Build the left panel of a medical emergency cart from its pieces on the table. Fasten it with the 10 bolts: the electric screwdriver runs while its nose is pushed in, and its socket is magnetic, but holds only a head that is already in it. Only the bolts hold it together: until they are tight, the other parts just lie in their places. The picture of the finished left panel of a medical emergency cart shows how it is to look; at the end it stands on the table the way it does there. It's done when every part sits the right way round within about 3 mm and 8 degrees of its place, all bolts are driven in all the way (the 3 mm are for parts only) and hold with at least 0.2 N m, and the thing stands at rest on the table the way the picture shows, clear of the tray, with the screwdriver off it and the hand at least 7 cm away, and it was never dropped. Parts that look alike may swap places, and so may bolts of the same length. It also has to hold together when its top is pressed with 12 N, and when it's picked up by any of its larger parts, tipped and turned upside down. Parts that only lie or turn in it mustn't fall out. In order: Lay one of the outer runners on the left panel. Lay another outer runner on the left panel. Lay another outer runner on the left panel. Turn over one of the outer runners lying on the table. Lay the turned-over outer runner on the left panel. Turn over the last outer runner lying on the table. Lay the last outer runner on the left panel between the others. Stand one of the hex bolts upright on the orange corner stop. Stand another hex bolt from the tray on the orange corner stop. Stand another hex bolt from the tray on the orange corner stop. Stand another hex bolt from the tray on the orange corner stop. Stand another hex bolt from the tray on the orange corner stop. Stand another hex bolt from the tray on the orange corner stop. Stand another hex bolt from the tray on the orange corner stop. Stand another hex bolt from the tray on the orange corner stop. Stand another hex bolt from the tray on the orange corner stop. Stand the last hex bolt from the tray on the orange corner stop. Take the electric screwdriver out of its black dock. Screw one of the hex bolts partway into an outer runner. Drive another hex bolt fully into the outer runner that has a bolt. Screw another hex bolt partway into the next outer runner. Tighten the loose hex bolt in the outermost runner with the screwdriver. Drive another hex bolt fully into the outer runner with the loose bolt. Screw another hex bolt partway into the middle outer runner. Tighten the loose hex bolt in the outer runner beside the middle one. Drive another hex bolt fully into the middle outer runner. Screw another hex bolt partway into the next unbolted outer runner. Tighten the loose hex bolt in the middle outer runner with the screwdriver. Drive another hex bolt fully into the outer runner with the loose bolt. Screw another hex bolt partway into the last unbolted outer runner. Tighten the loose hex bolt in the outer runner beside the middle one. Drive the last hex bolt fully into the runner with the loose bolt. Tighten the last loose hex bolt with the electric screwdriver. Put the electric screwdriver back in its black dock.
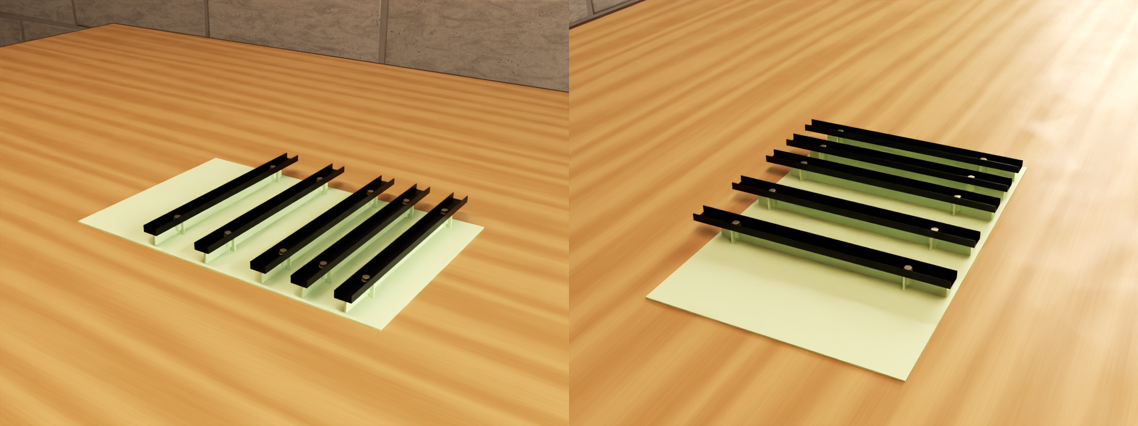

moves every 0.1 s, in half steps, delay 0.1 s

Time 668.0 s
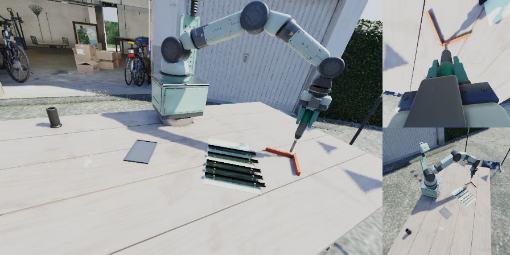C528 R625568407500600499415500553034e560477443

hold
hold
hold
hold
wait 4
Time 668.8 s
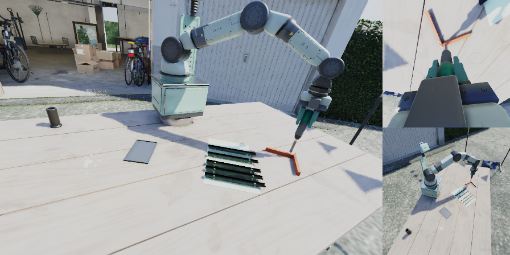C528 R625569407500600499415500553034e560477443

R500500500
hold
hold
hold
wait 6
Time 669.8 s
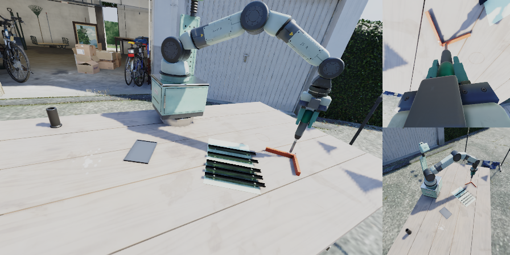C528 R625569407500600499415500553034e560477443

hold
hold
R500500500
hold
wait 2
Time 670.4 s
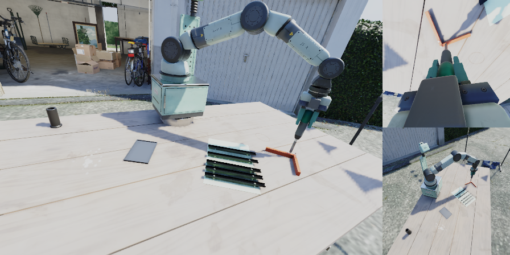C528 R625569407500600499415500553034e560477443

hold
hold
hold
hold
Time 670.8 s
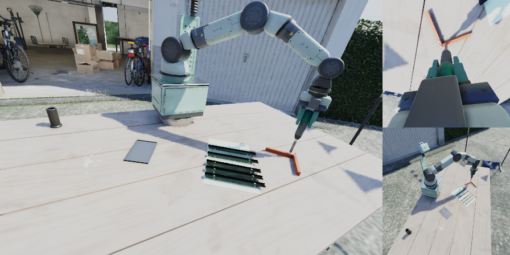C528 R625569407500600499415500553034e560477443

hold
hold
hold
hold
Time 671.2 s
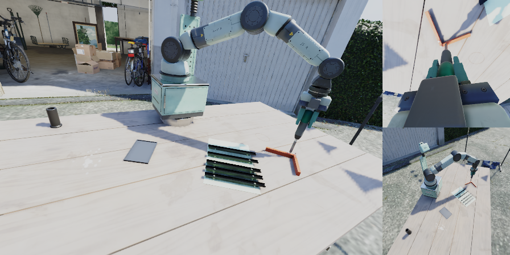C528 R625569407500600499415500553034e560477443

hold
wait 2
R500496500
R498478499
R492460498500496500500
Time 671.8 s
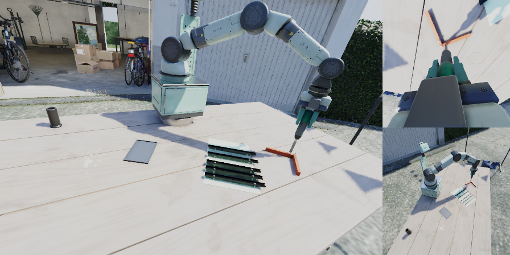C528 R625569407500600499415500553034e560477443

R466454492500488500500
R436456486500482500500
R416466480500482500500
R407478480500484500500
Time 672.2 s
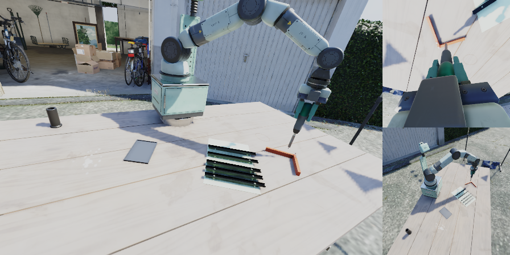C528 R618560406500600499411501546034e554467443

R401486479502486501500
R398490480502488501500
R401494484499488502500
R401494484499488502500
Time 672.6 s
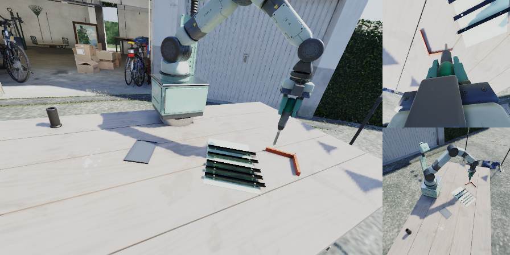C528 R597557402501600500407501536034e541453441

R400496486502488501500
R402500487502490501500
R403500487499490502500
R403500487499490502500
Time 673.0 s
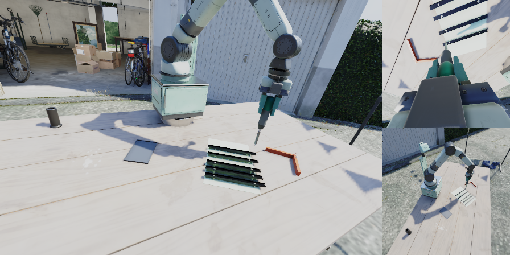C528 R572557398500600499404500527034e526443440

R404504490500490500500
R403508494502490501500
R407516494502490501500
R419524493500490500500
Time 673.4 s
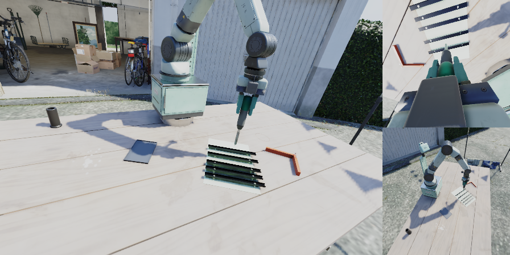C528 R550559396500600499402500519034e515439438

R436528493
R453528495
R474526498
R488524501
